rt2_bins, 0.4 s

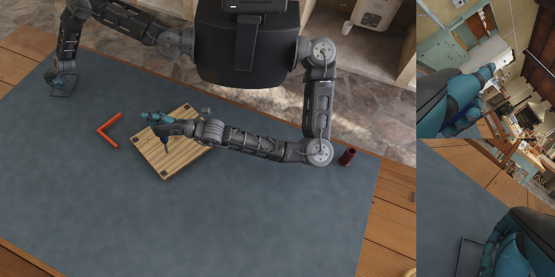R -42 -851 22, -1 -3 -100, -29 -96 3, 0, tips 18 39 105, 20 52 107, 7 43 67, -10 41 60. L 272 -290 343, -66 -75 5, -75 66 -4, 0, tips 65 -96 79, 22 -33 67, 5 -34 70, -11 -31 67. Base. Camera 896 -21 1172, -54 -6 -84, -12 99 0

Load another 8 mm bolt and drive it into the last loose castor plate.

0 134 136 129 128 127 119 255 128 128 128 128 128 128 128 128 128 128 128 128 128 128 128 128 128 128 255 128 128 128 128 128 128 128 128 128 128 128 128 128 128 128
